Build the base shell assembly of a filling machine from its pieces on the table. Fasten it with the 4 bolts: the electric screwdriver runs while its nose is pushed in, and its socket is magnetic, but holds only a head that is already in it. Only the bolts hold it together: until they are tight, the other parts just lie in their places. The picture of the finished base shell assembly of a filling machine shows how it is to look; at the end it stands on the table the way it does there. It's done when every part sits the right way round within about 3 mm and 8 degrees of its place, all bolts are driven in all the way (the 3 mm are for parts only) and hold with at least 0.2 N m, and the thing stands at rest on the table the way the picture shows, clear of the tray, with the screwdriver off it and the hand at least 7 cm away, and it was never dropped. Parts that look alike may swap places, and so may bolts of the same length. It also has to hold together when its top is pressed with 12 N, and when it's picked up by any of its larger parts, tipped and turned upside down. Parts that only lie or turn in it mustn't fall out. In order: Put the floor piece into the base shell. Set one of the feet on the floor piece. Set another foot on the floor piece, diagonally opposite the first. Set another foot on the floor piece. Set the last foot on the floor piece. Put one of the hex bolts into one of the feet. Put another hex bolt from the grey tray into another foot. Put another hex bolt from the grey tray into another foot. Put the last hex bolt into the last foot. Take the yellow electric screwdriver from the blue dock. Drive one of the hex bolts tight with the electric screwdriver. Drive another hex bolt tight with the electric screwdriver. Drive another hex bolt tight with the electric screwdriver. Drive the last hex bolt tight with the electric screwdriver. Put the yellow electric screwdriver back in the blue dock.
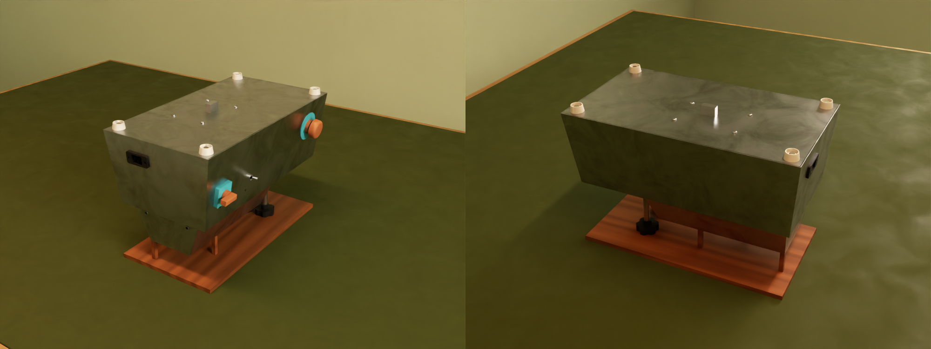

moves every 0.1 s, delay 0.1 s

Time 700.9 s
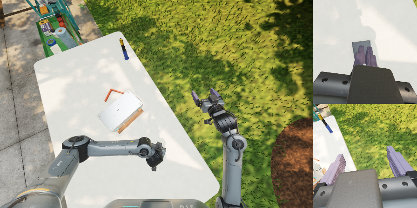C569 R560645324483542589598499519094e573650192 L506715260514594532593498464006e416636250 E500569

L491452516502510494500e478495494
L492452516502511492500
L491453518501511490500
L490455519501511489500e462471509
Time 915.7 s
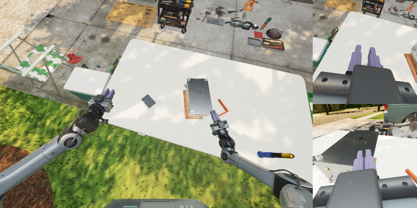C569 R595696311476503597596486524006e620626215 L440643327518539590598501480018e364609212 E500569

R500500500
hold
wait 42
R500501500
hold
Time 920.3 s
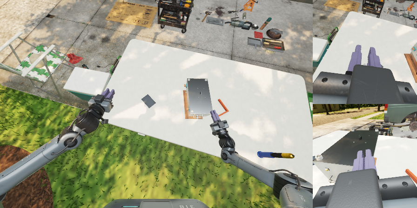C569 R595696311476503597596486524006e620626215 L440643327518539590598501480018e364609212 E500569

R500501501
hold
R500501500
hold
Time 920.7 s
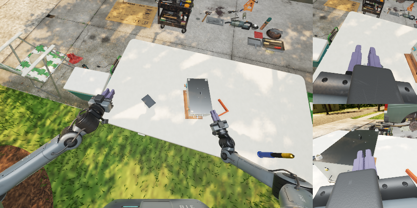C569 R595696311476503597596486524006e620627215 L440643327518539590598501480018e364609212 E500569

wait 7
R500500500
hold
hold
hold
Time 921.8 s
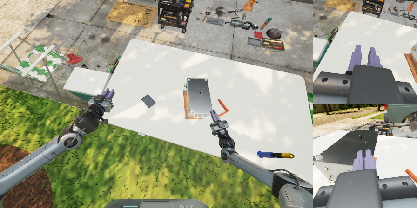C569 R595696311476503597596486524006e620627215 L440643327518539590598501480018e364609212 E500569

hold
hold
hold
hold
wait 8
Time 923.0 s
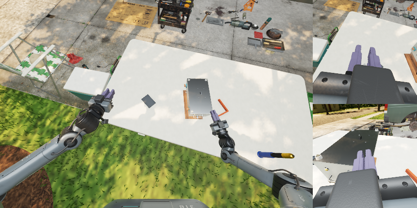C569 R595696311476503597596486524006e620627215 L440643327518539590598501480018e364609212 E500569

hold
hold
hold
hold
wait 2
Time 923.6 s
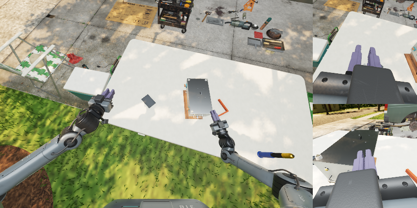C569 R595696311476503597596486524006e620627215 L440643327518539590598501480018e364609212 E500569

hold
hold
hold
hold
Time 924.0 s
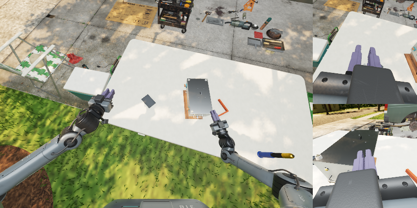C569 R595696311476503597596486524006e620627215 L440643327518539590598501480018e364609212 E500569

hold
hold
hold
hold
hold
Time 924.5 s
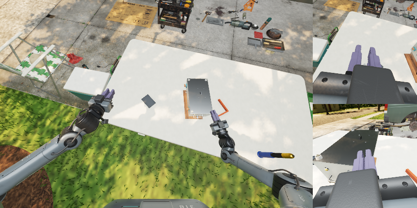C569 R595696311476503597596486524006e620627215 L440643327518539590598501480018e364609212 E500569

hold
hold
hold
hold
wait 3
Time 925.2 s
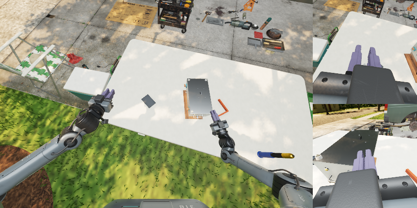C569 R595696311476503597596486524006e620627215 L440643327518539590598501480018e364609212 E500569

hold
hold
hold
hold
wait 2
